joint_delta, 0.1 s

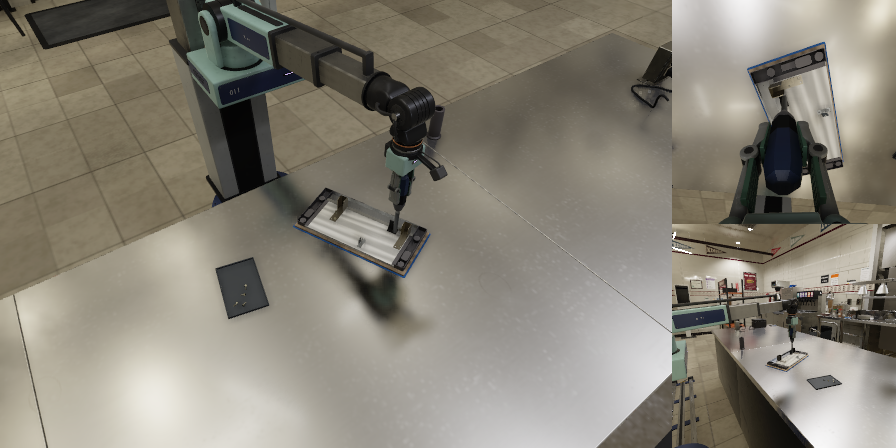R joints -4 96 152 152 0 -95 -6, 810 60 918, 1 0 -100, 19 -98 0, 30. Torso joints 580. Base. Camera 1359 -471 1647, -56 36 -74, 55 84 -1

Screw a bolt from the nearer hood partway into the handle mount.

R500501500500500498500471
